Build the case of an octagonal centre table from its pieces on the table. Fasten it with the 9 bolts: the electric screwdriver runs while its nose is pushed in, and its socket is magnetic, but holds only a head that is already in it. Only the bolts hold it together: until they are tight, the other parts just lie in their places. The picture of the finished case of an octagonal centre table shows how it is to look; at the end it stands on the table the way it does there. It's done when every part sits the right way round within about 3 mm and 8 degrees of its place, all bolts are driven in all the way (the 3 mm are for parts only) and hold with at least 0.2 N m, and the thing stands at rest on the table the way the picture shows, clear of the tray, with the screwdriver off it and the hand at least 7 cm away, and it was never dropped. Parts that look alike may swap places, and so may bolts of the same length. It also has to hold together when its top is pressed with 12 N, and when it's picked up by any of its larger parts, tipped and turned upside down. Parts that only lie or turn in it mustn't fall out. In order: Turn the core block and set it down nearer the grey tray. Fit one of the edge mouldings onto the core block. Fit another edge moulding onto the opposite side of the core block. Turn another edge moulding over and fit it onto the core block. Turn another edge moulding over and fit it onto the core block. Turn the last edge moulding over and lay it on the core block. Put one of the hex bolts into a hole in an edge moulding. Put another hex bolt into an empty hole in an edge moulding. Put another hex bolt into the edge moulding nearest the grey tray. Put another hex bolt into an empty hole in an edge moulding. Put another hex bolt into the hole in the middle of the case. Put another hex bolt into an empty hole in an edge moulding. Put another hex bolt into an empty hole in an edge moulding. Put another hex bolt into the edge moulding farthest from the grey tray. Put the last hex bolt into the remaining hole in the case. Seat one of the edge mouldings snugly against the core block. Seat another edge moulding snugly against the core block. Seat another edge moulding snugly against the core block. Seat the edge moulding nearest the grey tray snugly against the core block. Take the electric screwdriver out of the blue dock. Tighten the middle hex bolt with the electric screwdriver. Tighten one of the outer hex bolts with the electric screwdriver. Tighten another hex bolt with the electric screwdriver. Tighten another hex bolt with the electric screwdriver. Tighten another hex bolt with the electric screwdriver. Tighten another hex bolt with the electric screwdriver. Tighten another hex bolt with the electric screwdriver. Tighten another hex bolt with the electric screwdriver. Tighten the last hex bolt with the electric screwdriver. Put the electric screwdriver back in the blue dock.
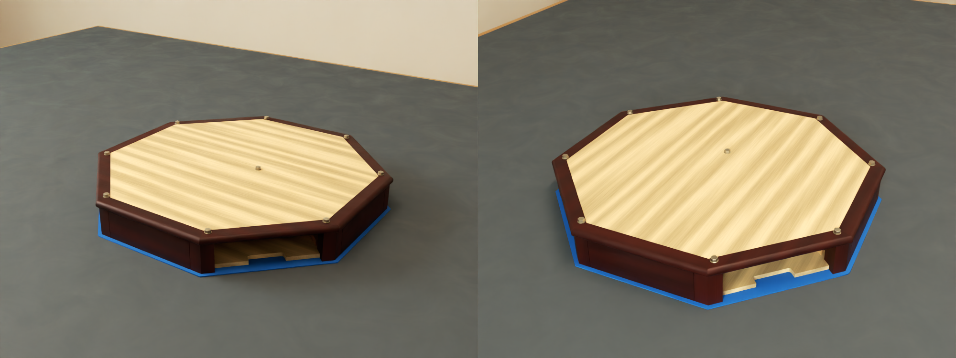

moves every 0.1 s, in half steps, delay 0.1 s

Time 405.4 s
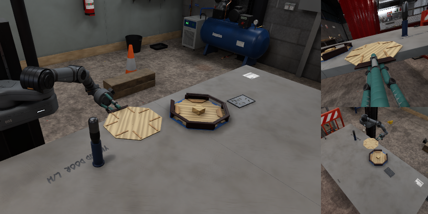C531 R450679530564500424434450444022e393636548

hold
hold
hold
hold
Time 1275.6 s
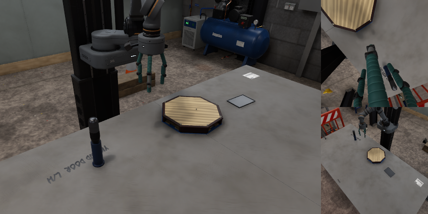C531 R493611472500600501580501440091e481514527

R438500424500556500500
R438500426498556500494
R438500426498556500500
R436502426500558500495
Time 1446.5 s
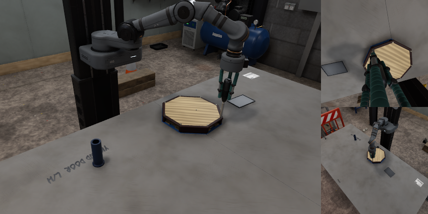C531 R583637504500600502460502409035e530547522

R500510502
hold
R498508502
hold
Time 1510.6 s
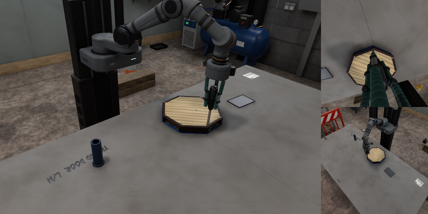C531 R563638485498600502460501409035e517541510

R500508500
hold
R500508500
hold
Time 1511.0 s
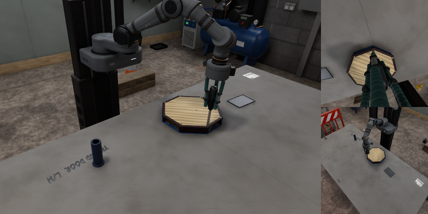C531 R563639485498600502460502409035e517541510

R500508500
hold
R500508500
hold
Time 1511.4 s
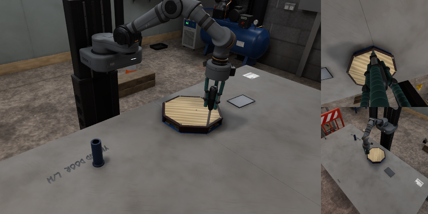C531 R563639485498600502460502409035e517541510

R500508500
hold
R500508500
hold
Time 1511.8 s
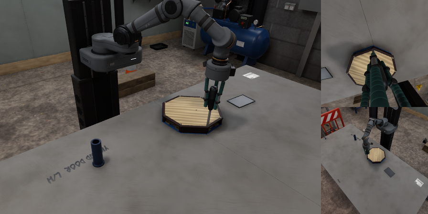C531 R563639486498600503461502408035e518541510

R500510498
R500508500
hold
hold
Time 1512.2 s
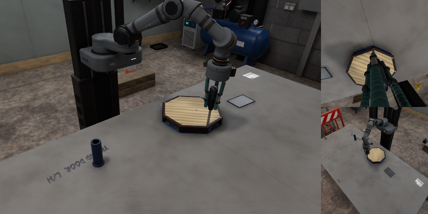C531 R564639486498600503461502408035e518542510

hold
hold
hold
hold
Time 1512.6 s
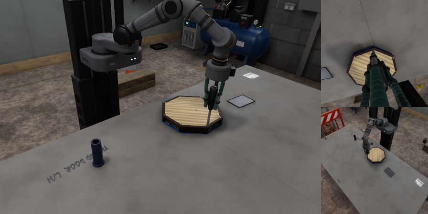C531 R563639486498600503460502409035e517541509

hold
R500504498
R500492498e500492496
R500476498e500476496
R500464498e502462498
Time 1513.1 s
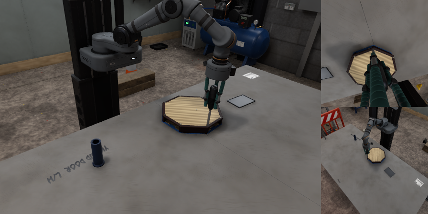C531 R563638486498600503460502409035e517540509

R498458500e502460498
R500470502
hold
hold
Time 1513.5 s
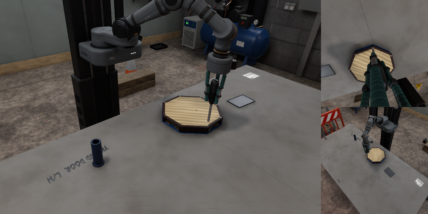C531 R563631485498600503460502409035e517533509

hold
R498496500
hold
hold
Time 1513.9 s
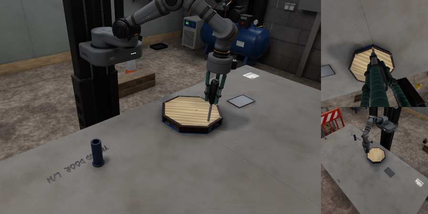C531 R563631485498600503460502409035e517533509

hold
hold
R494486500
R484472499
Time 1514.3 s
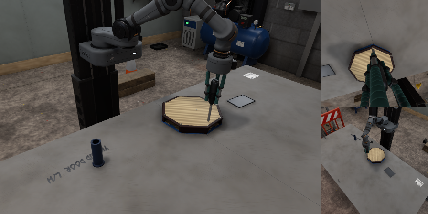C531 R563631485498600503460502409035e517533509

R460474499
R432486499
R414496498502500502500
R406498497
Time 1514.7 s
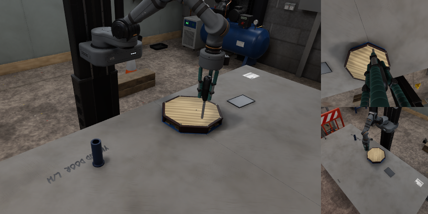C531 R553627485499600502460502408035e510526510

R412500496
R422500498
R446508500
R474518500
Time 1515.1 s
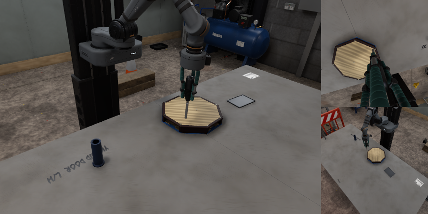C531 R535628484499600503460502409035e499517508

R492516501
R500506500
hold
hold
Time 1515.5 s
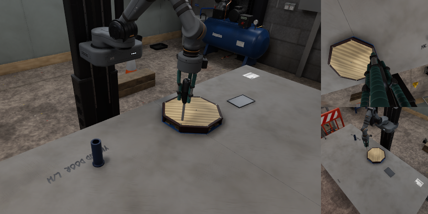C531 R533631484498600503460502409035e498517507

hold
hold
hold
hold
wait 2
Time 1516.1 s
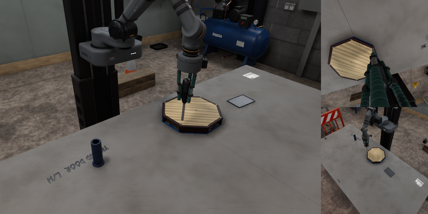C531 R533631484498600503460502409035e498517507

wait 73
R498502502
R496512504
R494518504
R496516504
R498512502502500498500
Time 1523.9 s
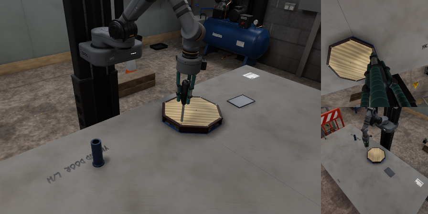C531 R532633485498600503460502408035e499518507

R498508502
R498506500
hold
hold
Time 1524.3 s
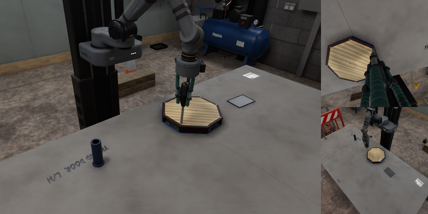C531 R532636485499600504460503408035e499519506

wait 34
R498498500
hold
hold
hold
hold
hold
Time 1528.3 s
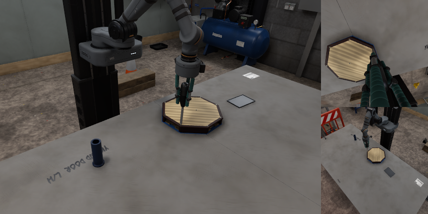C531 R531636485499600504460503409035e499519506

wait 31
R500502500
R500506500
R500508500e500512502
R498508500
hold
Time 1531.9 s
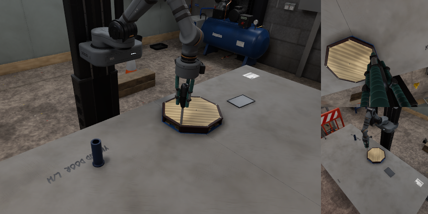C531 R532637485499600505460504409035e500520506

hold
hold
hold
hold
